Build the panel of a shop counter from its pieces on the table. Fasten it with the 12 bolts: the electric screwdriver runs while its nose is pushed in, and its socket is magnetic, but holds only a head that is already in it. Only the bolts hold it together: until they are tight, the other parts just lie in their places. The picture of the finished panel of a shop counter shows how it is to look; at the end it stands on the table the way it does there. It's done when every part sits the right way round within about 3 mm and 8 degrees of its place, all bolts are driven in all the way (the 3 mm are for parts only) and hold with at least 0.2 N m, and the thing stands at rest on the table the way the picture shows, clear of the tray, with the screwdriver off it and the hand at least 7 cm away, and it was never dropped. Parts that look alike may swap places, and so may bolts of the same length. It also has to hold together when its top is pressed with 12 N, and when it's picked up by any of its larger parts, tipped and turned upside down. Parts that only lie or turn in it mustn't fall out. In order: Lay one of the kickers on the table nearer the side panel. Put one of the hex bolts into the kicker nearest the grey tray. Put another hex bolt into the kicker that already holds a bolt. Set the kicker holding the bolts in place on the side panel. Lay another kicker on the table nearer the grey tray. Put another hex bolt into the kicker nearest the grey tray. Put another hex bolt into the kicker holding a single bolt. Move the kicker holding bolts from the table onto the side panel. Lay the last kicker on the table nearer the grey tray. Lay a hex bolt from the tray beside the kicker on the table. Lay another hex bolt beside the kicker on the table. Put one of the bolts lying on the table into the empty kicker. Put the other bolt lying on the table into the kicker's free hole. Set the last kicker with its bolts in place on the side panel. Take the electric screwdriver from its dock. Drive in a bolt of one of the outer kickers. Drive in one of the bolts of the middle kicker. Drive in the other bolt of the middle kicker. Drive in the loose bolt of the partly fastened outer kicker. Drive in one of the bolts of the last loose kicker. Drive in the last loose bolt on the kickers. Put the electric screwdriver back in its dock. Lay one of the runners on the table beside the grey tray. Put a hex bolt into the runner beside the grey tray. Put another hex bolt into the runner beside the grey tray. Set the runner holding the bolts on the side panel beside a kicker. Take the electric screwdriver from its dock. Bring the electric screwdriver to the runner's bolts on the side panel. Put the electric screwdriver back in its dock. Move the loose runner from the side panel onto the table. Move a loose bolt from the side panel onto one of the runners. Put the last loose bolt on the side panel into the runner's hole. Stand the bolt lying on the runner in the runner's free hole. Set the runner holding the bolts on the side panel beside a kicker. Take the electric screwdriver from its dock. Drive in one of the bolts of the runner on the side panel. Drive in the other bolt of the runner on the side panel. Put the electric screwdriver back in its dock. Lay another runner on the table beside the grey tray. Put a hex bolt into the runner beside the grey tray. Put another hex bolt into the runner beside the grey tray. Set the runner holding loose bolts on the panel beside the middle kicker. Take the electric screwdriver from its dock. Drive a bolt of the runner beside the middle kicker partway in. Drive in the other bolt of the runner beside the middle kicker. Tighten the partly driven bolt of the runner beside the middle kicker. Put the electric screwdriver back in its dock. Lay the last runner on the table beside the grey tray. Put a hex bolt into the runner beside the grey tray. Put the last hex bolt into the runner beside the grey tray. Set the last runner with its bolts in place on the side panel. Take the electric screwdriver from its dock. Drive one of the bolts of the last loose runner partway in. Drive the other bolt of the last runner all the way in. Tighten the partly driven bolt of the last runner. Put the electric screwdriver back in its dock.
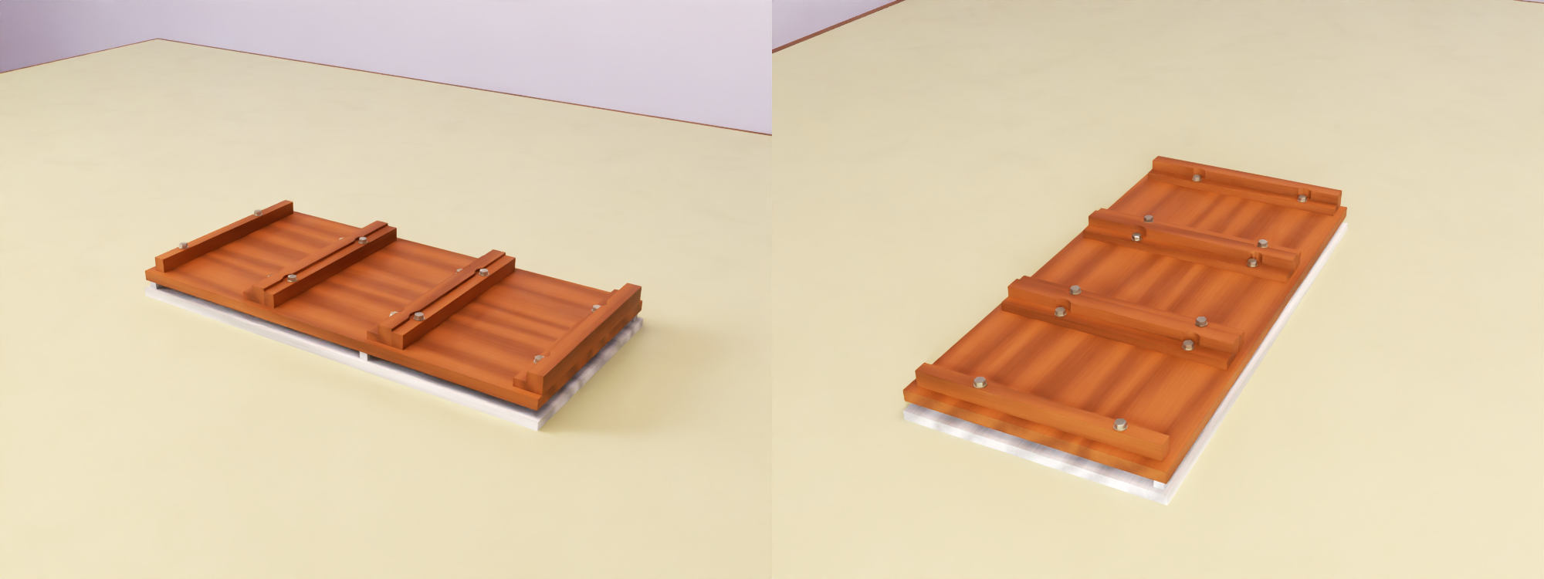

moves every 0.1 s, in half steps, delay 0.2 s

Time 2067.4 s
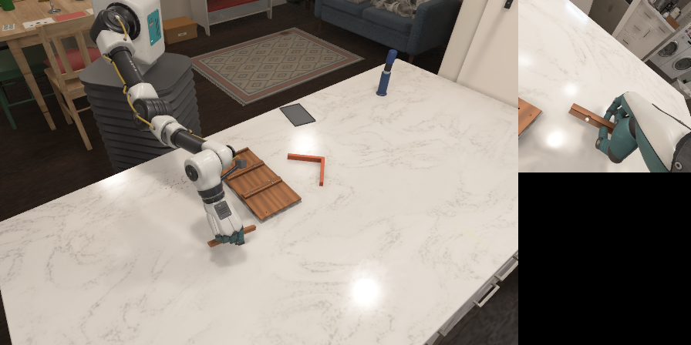C542 R479697403497599511554511417004t518533606i518559608m507545563r490543556l478541551e416647481

hold
hold
hold
hold
hold
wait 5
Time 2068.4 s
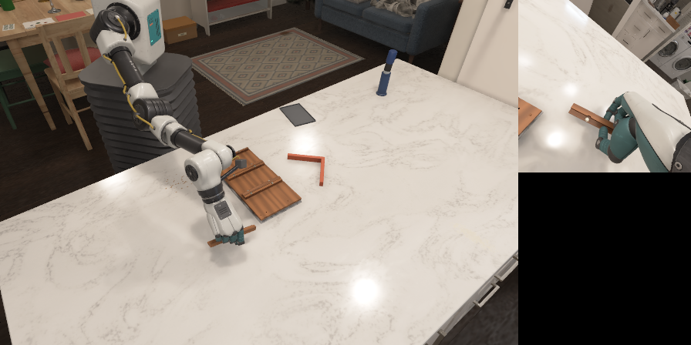C542 R479697403497599511554511417004t518533606i518559608m507545563r490543556l478541551e416647481

hold
hold
hold
hold
hold
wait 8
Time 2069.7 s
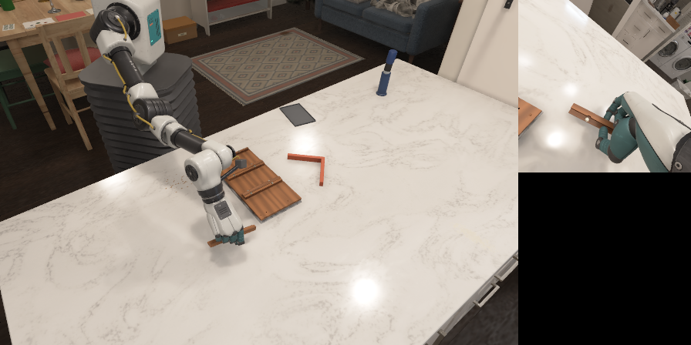C542 R479697403497599511554511417004t518533606i518559608m507545563r490543556l478541551e416647481

hold
hold
hold
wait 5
Rt501504497
hold
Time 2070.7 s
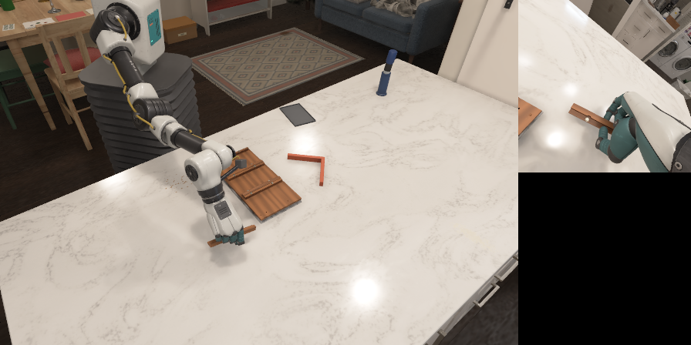C542 R479697403497599511554511417004t518533606i518559608m507545563r490543556l478541551e416647481

hold
hold
hold
hold
hold
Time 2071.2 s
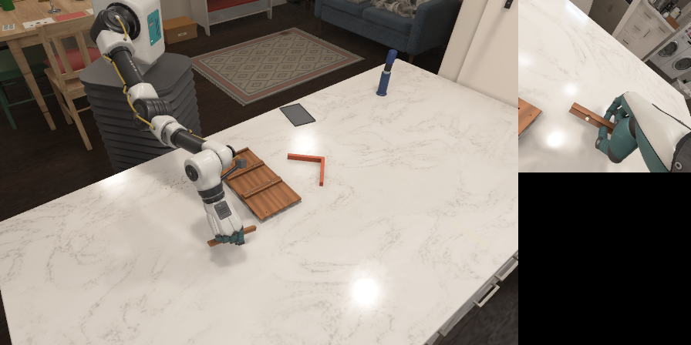C542 R479697403497599511554511417004t518533606i518559608m507545563r490543556l478541551e416647481

hold
hold
hold
hold
Rt500504497
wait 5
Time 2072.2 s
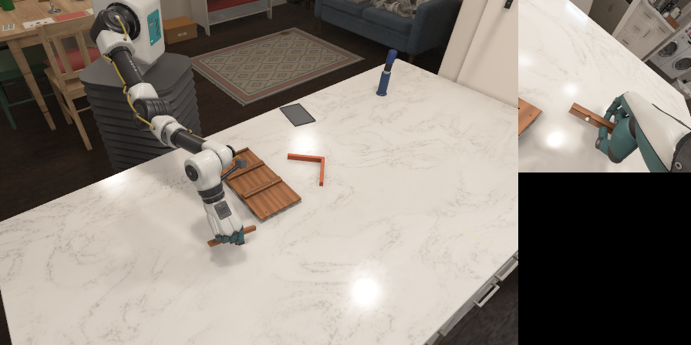C542 R479697403497599511554511417004t518533606i518559608m507545563r490543556l478541551e416647481

hold
hold
hold
hold
hold
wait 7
